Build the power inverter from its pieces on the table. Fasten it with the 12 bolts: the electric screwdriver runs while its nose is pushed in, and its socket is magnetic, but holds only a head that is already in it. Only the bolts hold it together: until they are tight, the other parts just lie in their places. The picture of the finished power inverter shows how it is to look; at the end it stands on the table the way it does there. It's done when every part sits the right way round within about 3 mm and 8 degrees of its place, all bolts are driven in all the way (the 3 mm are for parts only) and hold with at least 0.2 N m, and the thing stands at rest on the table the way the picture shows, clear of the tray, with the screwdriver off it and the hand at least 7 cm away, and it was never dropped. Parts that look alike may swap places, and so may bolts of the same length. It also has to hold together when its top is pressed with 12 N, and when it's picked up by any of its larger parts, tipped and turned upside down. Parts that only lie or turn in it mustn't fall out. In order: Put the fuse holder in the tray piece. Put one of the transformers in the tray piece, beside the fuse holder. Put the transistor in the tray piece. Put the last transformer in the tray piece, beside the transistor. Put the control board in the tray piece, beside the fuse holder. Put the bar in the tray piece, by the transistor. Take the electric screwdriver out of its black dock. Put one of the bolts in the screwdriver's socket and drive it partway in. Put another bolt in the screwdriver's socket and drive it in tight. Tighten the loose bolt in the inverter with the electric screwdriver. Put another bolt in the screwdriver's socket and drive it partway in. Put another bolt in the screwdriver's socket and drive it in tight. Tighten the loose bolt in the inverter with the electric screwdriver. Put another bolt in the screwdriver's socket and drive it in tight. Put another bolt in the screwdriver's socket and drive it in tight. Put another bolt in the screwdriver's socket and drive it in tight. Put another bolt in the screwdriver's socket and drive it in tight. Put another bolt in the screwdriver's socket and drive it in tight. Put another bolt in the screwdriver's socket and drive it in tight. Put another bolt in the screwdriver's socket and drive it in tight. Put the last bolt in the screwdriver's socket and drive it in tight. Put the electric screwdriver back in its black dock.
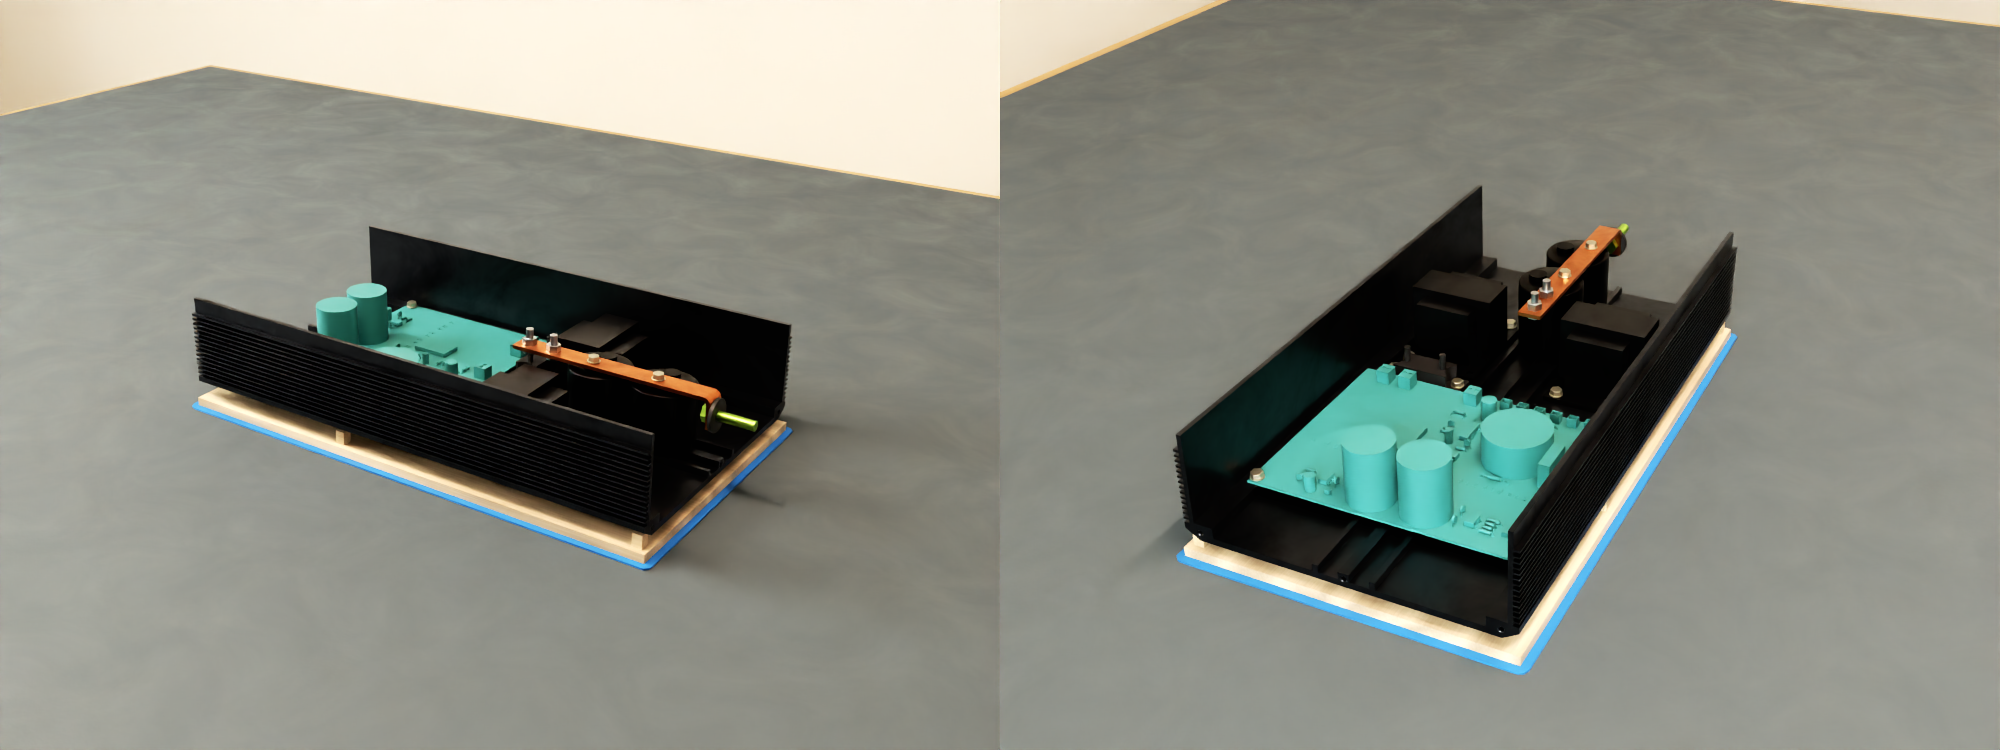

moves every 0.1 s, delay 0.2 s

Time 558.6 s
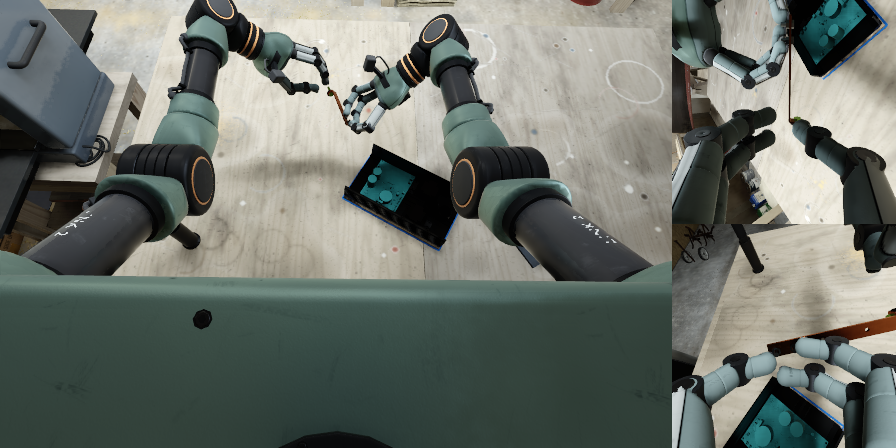C569 R508652371429566477487520597007t500485630i512517632m488501628e554601305 L490642390574567508436574477014t500516645i512485646m488485647e445601306

R508503494495506496500
R513503493493509493500i500488494
R515504492492511491500t500507497
R515505491491512491500
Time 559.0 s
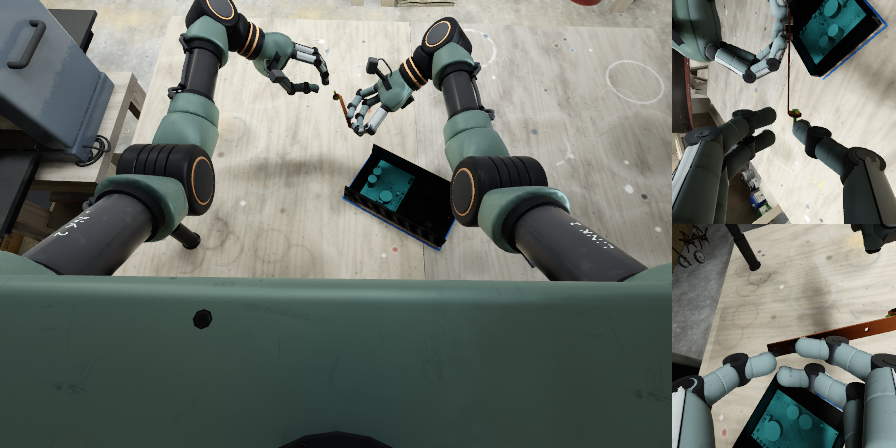C569 R511654370431569479498528596007t500485630i512517632m488501628e555605302 L490642390574567508436574477014t500516645i512485646m488485647e445601306

R515506491490513491500
R516506491490513491500
R515506492491514490500
R514506492492514491500
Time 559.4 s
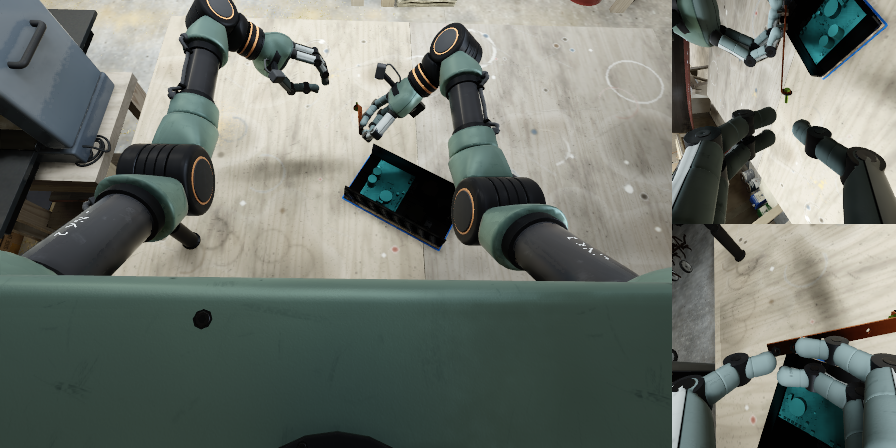C569 R518657367438576481521540589007t500485631i512517632m488501628e557610297 L490642390574567508436574477014t500516645i512485646m488485647e445601306

R515506491492514491500
R516506491492514491500
R516506491492515491500
R515506491492515491500
